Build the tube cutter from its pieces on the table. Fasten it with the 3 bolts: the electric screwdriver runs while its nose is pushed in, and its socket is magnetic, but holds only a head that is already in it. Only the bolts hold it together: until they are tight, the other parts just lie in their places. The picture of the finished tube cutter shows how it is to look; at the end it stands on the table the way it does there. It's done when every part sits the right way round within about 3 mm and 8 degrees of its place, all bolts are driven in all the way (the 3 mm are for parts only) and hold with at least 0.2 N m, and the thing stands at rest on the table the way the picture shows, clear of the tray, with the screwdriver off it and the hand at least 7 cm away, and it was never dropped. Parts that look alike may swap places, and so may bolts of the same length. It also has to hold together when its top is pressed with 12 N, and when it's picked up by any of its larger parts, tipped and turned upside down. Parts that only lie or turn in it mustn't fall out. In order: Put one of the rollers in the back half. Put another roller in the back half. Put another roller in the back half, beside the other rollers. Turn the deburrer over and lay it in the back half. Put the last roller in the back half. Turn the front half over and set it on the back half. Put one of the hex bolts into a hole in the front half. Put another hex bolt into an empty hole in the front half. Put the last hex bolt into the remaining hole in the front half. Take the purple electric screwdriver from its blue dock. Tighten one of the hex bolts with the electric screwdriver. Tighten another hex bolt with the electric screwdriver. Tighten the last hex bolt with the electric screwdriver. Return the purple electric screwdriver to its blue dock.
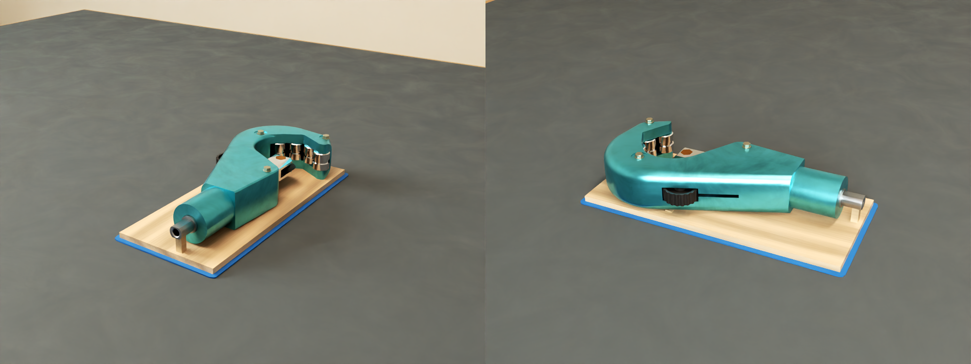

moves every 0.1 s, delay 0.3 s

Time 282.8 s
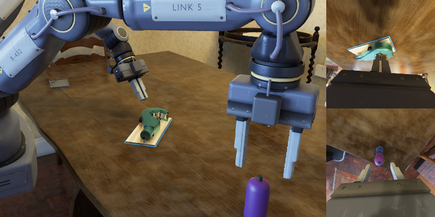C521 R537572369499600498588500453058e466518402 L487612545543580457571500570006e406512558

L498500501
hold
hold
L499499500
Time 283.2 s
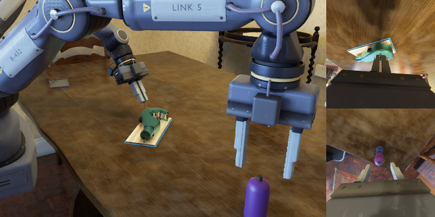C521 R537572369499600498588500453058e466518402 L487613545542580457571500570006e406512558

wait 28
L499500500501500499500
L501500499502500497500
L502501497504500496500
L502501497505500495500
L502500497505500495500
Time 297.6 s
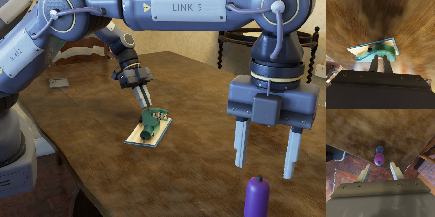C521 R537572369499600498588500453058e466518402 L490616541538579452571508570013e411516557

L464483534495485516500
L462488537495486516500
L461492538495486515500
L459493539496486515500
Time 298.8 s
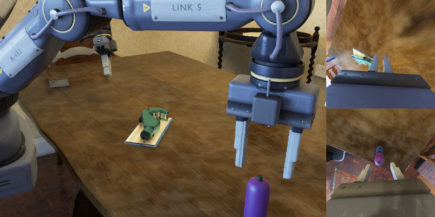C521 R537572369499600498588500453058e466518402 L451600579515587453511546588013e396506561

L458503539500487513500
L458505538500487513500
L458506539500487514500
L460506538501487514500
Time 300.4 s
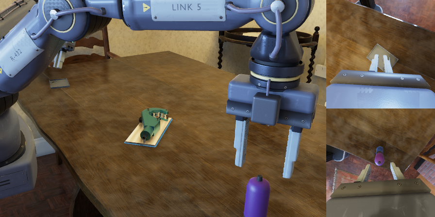C521 R537572369499600498588500453058e466518402 L387613644478587457418508557013e389544595

L500507500
hold
hold
hold
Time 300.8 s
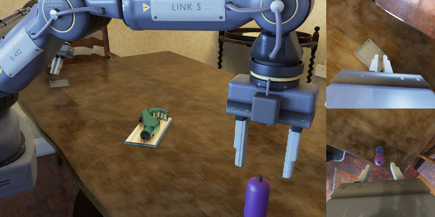C521 R537572369499600498588500453058e466518402 L384620646475587457414501551013e388550597

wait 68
L499500499
L498502500
L498503500
L498505500
L498505500
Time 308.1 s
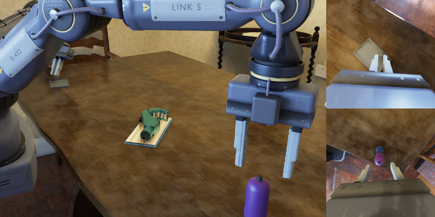C521 R537572369499600498588500453058e466518402 L385620646475587457414501551013e388550596

L498504500501500500500
L498504500
L498504500
L498504500500499500500
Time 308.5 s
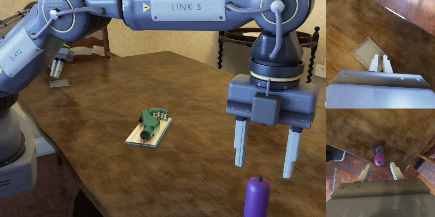C521 R537572369499600498588500453058e466518402 L384622646475587457414501551013e388551597

L499504500
L499505500
L499505500
L499504500
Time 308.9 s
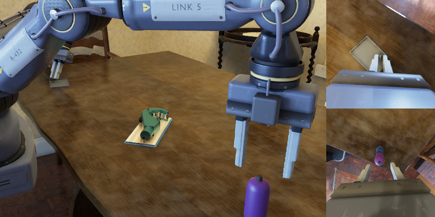C521 R537572369499600498588500453058e466518402 L384624646475587457414500551013e388552597

L499504500
L499505499
L499505499
L499499500
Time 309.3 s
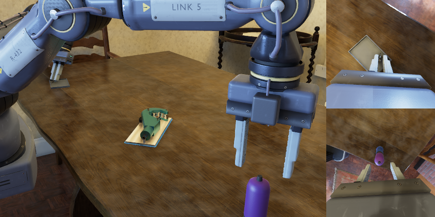C521 R537572369499600498588500453058e466518402 L384626646475587457414500550013e388553597

L499499499
hold
hold
hold
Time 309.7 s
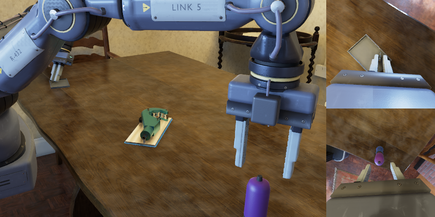C521 R537572369499600498588500453058e466518402 L383627646475587457414500550013e388554598

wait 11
L499500500500500500487
hold
L499500499
hold
hold
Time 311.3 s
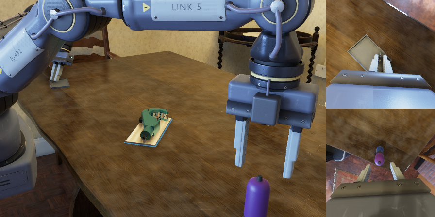C521 R537572369499600498588500453058e466518402 L383627646475587457414500550013e388553597

hold
hold
hold
hold
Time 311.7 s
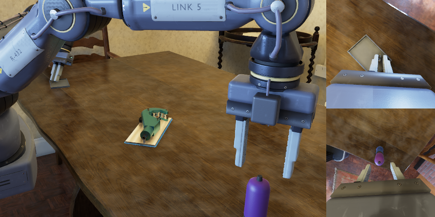C521 R537572369499600498588500453058e466518402 L383627646475587457414500550012e388553597

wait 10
L500497500
L500491499
L502483497500502497500
L508474493498506493500
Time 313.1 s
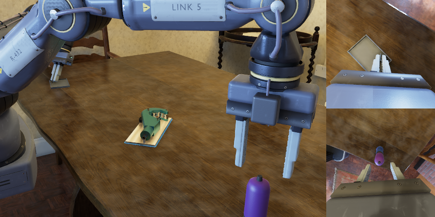C521 R537572369499600498588500453058e466518402 L383627646475587457414500550006e388553597

L517469487496510488500
L527471478494513484500
L534476470494514482500
L540480466495514482500
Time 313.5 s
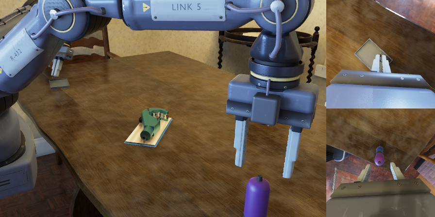C521 R537572369499600498588500453058e466518402 L387617644480588457418510557006e389544595

L543483465496513482500
L542487465496513482500
L540490466497513483500
L541490466498513483500
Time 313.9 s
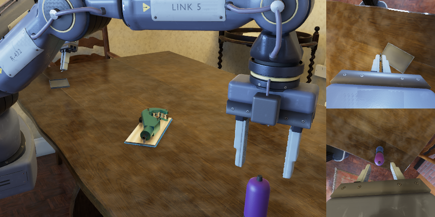C521 R537572369499600498588500453058e466518402 L403609630494588453437533570006e392529587

L541490465498512483500
L542492464499512482500
L542493464499512483500
L542493464500512483500
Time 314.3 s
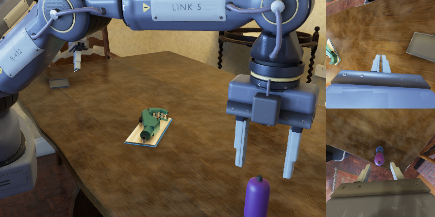C521 R537572369499600498588500453058e466518402 L420605616506586450461548578006e393520579

L542493465500512483500
L541493466501512483500
L542493465501512482500
L541495464501511482500
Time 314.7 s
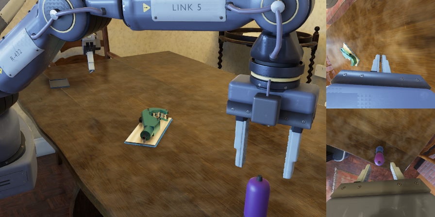C521 R537572369499600498588500453058e466518402 L438602600518583447488555583006e393514574

L542496464502511482500
L541497466503510482500
L542497466503511482500
L542499466503511482500
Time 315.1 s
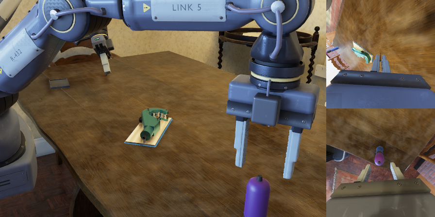C521 R537572369499600498588500453058e466518402 L456601585529578445516553583006e394511570

L543500466504511481500
L541502466505510481500
L542503465505510480500e516509496
L543505465506510480500
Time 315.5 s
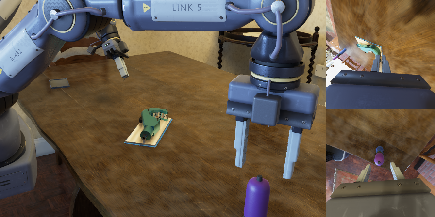C521 R537572369499600498588500453058e466518402 L473600571540572443541542581006e397512568

L541508467507510480500
L537512469507509480500
L529517476506508481500
L518521486505506485500
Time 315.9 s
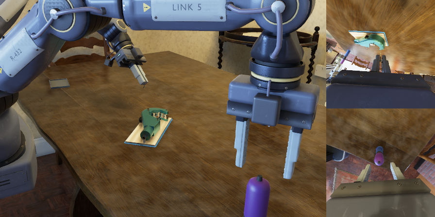C521 R537572369499600498588500453058e466518402 L491603556550564442562521576006e404517567

L508521494503504490500
L502516499
L499510500
hold
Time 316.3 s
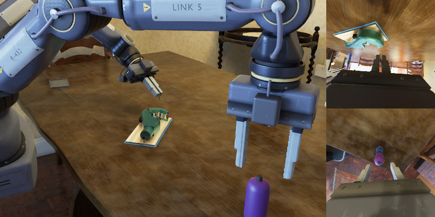C521 R537572369499600498588500453058e466518402 L500610549557557441571502571006e408524569

hold
L499500501
hold
hold
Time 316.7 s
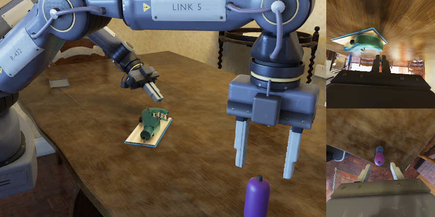C521 R537572369499600498588500453058e466518402 L500613548558556441571500570006e409528571

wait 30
L499499500501500499500
L500499499502500498500
L501499498503500498500
L502500497503500497500
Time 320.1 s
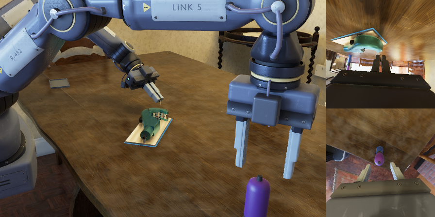C521 R537572369499600498588500453058e466518402 L501614549558556441571500570006e409528571

L502500496503500497500
L502500496503500497500
L502500497503500496500
L502500497503500496500
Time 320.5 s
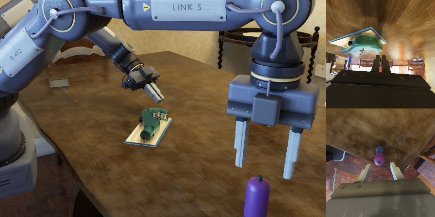C521 R537572369499600498588500453058e466518402 L502614547560556444571494570006e409527571

L502500497503500497500
L502500496503500497500
L502500496504500497500
L502500497504500496500
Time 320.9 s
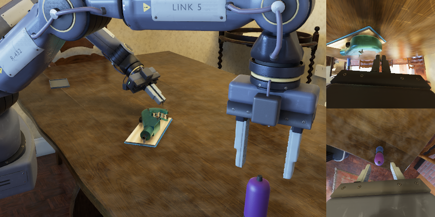C521 R537572369499600498588500453058e466518402 L503614546563556446571489570006e409528572

L502500497503500496500
L502501497503500497500
L502500496503500497500
L501499497
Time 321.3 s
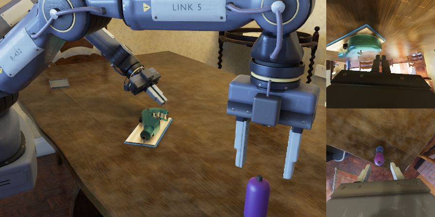C521 R537572369499600498588500453058e466518402 L504615545566555449570481569006e408528573

hold
hold
hold
hold
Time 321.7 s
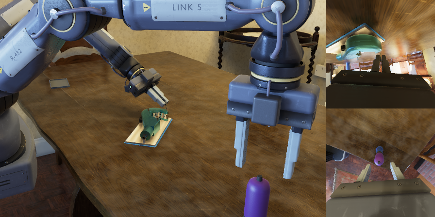C521 R537572369499600498588500453058e466518402 L505615543567555450569477568006e408528573

L499500500
hold
L499500500
L499500500
L498501500
L498501500
hold
L498500499
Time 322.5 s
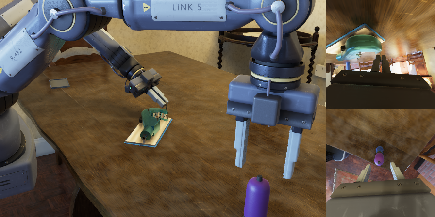C521 R537572369499600498588500453058e466518402 L505615543567555450569477568006e409529573

L498501499
L497501499
L497502499
L496501499
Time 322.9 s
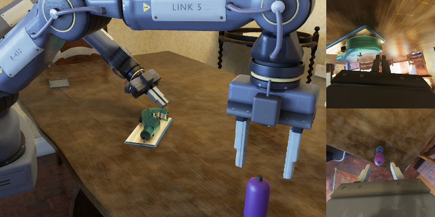C521 R537572369499600498588500453058e466518402 L505616543567555450569477568006e408529573

L496501499
hold
L497500500499500502500
L497501500497500503500
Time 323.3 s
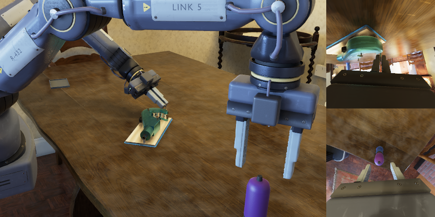C521 R537572369499600498588500453058e466518402 L505616542568555450569477569006e408529574

L498500500496500505500
L498501500494500507500
L499501501493500508500
L499501502492500508500
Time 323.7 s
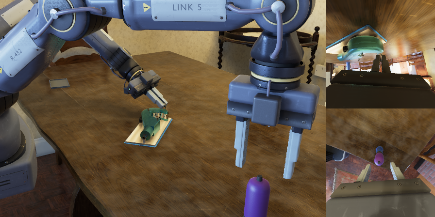C521 R537572369499600498588500453058e466518402 L504616542566555449570480569006e409529573

L500500502492500509500
L500501502492500509500
L500501502493500507500
L499500501495500504500
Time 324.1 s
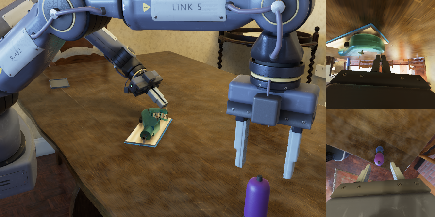C521 R537572369499600498588500453058e466518402 L505616543561556444571493570005e411529570

L499499501498500502500
hold
hold
hold
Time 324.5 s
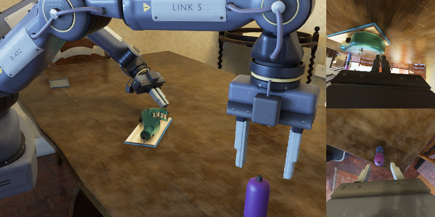C521 R537572369499600498588500453058e466518402 L505616543555556438571508570006e415532568

hold
Le497503506
hold
L499500501
L499502501
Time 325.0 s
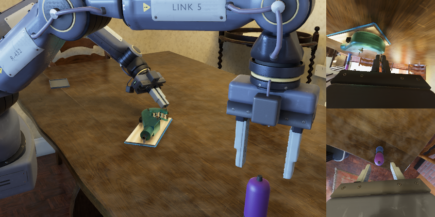C521 R537572369499600498588500453058e466518402 L505616543555556438571508570006e415532568

hold
hold
hold
hold
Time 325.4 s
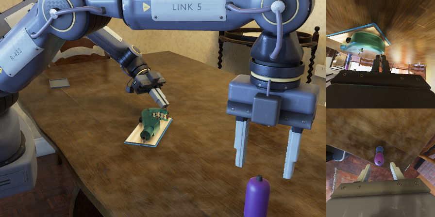C521 R537572369499600498588500453058e466518402 L505617543555556438571508570006e414533570

hold
L499499500500500500514
L499499500500500500507
hold
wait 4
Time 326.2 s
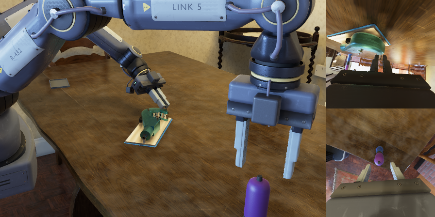C521 R537572369499600498588500453058e466518402 L505617543554556438571508570013e414533569

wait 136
R498500502
R497503505
R496508506
R497515505
